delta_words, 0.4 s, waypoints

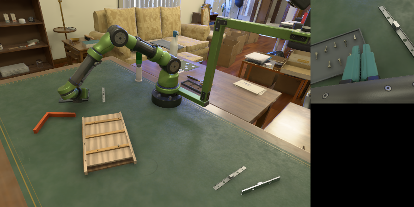R -348 529 906, 0 54 84, 100 0 0, 6. Camera 1331, 3 53 85, 100 -5 0

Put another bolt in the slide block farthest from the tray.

R right 56 up 53 near 127 tipnear 26 ccw 6 tipright 2 close 6
